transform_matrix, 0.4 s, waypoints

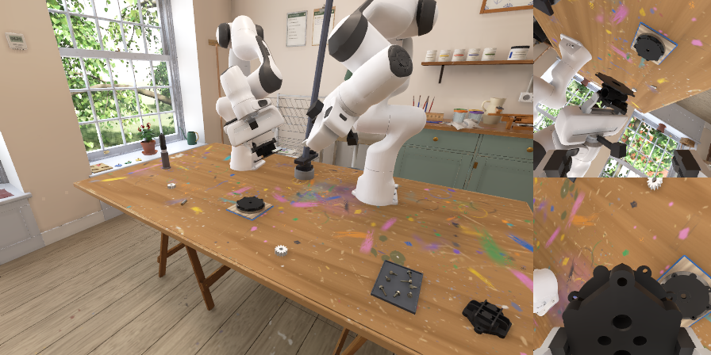R 411 28 1024, 0 52 -86, 59 -69 -42, 73. L 461 232 1105, -24 -74 -62, 86 14 -50, 80. Camera 1137 532 1252, -77 -52 -37, -56 83 0
right matrix: 0.804 0.595 -0.001 0.411 0.510 -0.688 0.517 0.028 0.306 -0.416 -0.856 1.024; gripper: 0.073
left matrix: -0.456 0.856 -0.243 0.461 0.654 0.137 -0.744 0.232 -0.604 -0.498 -0.623 1.105; gripper: 0.080

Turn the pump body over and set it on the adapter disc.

right matrix: 0.956 0.292 0.006 0.422 0.280 -0.923 0.263 0.002 0.082 -0.250 -0.965 0.960; gripper: 0.064
left matrix: -0.600 0.792 -0.115 0.461 0.723 0.475 -0.501 0.282 -0.342 -0.384 -0.858 1.101
